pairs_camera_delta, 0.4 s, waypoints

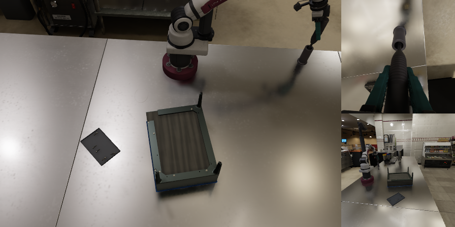R 659 -352 1328, 36 64 68, 42 -76 49, 32. Camera 1108, 0 -54 -84

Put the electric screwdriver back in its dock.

position x=-1 y=+14 z=+19 rotation rx=+0.2 ry=+0.0 rz=+0.1 grip=-32
